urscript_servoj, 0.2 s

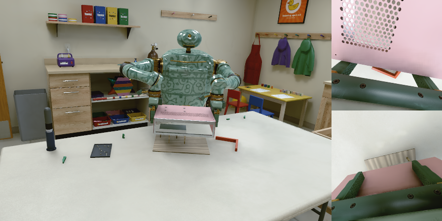R joints 102 39 -94 78 -122 106 104, 590 -253 157, -1 0 -100, -99 13 1, 110. L joints 92 6 -71 50 113 -121 -15, 633 76 157, -1 0 -100, -99 13 1, 110. Torso joints 262. Base. Camera 1878 -304 600, -95 9 -30, 8 100 4
servoj([1.7782, 0.6748, -1.6410, 1.3667, -2.1209, 1.8433, 1.8133]) # right
rq_move(0) # right
servoj([1.5979, 0.0996, -1.2423, 0.8712, 1.9649, -2.1046, -0.2559]) # left
rq_move(1) # left
set_torso([0.262])
set_base([0.000, 0.000, 0.0000])

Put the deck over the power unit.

servoj([1.7601, 0.6684, -1.6376, 1.3772, -2.1257, 1.8215, 1.8276]) # right
servoj([1.5880, 0.0556, -1.2494, 0.8461, 1.9456, -2.0761, -0.2486]) # left
set_base([0.000, 0.000, 0.0001])
